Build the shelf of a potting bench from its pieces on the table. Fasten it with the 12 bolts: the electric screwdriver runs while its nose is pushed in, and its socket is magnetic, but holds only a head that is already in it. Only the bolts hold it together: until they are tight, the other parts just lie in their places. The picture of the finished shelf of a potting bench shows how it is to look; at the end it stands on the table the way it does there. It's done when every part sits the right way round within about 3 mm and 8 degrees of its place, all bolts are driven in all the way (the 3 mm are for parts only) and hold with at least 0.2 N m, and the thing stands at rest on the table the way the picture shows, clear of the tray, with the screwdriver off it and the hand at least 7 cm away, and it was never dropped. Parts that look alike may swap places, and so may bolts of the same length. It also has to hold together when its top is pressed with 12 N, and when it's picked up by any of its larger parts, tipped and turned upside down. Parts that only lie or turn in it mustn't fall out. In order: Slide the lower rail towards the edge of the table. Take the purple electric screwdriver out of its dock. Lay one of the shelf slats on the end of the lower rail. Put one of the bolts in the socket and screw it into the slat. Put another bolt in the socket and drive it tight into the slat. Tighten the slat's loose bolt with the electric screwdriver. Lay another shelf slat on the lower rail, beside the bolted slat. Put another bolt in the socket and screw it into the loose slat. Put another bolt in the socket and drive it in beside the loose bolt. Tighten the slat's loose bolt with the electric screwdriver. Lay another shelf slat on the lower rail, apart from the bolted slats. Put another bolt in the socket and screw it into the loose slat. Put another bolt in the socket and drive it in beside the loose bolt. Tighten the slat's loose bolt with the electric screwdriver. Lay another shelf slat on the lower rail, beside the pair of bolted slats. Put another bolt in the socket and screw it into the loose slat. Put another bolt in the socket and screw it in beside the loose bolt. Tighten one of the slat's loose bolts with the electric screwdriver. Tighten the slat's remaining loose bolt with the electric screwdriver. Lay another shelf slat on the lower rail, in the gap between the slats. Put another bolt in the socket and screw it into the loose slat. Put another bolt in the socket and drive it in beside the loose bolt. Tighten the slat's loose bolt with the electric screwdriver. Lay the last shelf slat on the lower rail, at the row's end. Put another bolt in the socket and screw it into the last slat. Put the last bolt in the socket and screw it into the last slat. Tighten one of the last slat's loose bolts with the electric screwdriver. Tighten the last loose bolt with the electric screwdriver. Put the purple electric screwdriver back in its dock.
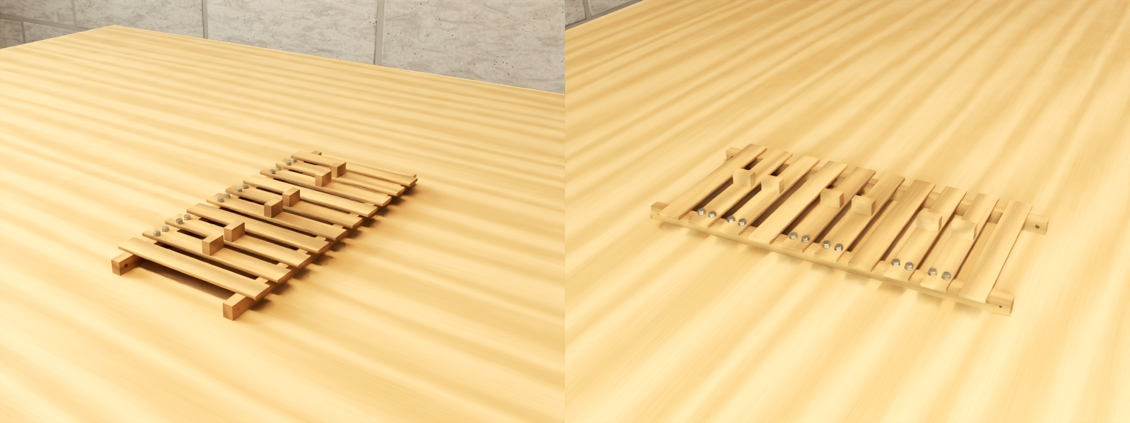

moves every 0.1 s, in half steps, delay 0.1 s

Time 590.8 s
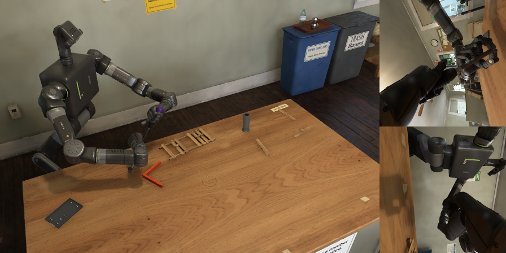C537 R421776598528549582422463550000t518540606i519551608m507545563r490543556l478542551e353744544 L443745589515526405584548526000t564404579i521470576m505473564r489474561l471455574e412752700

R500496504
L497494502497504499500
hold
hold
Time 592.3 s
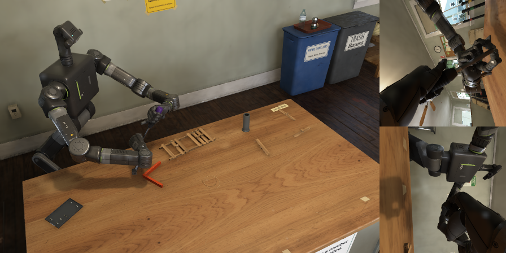C537 R421777598522546586419460543000t518540607i519552608m507545563r490543556l478542551e358745548 L442745589508522403586548518000t564404579i521470576m505473564r489474561l471455574e412750696

Rt500498500i500502500
Rt500497500i500503500
Rt499494501i499507500m500500501r500500501l500500501
Rt499492501i499507499m500499505r500498504l500498504 L498496501
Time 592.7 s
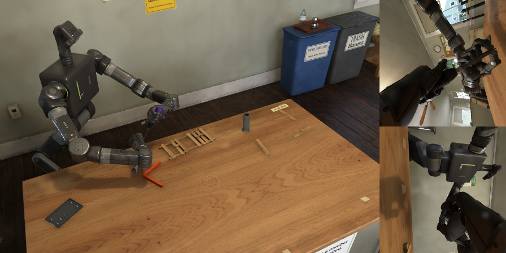C537 R421776598522546586419460543000t518537607i519554608m507545563r490543556l478542551e358745548 L442745589508522403586548518000t565404579i521470576m505473564r489474561l471455574e411751696

Rt499495500i499505500m500499506r500499503l500499503
Rt500499499m500500506r500498506l500499504
Rt500502499m500500506r500499505
Rm500500505r500500504l501498504
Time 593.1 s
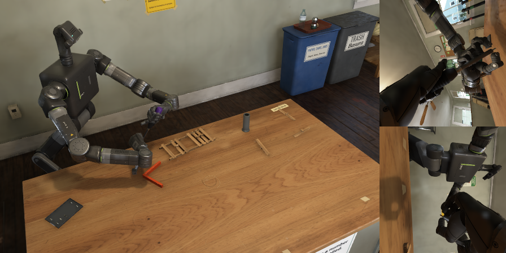C537 R421776598522546586419460543006t518532607i518560608m507544569r490541561l478541555e358745548 L442745589509522403586548518000t565404579i521470576m505473564r489474561l471455574e411751696

Rm500500502r500500502l501498503
Rt500501500m500500502r500500502l501499503
hold
Rr500500502
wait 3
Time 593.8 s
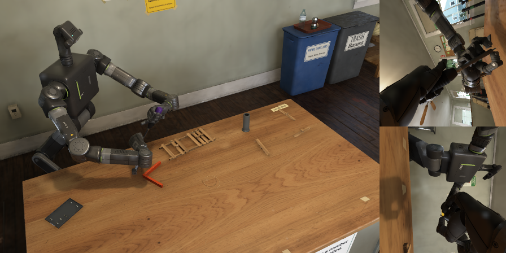C537 R421776598522546586419460543004t518534606i518560608m507544574r490540566l479539559e358745548 L442745589509522403586548518000t565404579i521470576m505473564r489474561l471455574e411751696

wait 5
L499496503
R494502501 L503490505
R489508497 L508480507502500499500
R488504484499502503500 L512472514502494496500
R491490468499508505500 L515468521506488494500
R502488471495516512500 L518466531508480491500
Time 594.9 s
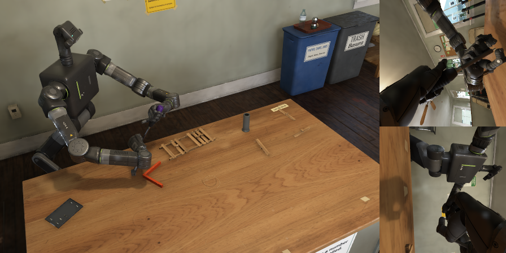C537 R419778597522546586419459543004t518534606i518560608m507544574r490540566l479539559e357746548 L444742589510522403586547519000t565404579i521470576m505473564r489474561l471455574e412749697

R513498486492526518500 L521464536513474486500
R519508501490530522500e481510495 L524468542513470483500
R520510502490532522500 L527474542513468483500
R523508503490532522500 L527484542514466485500
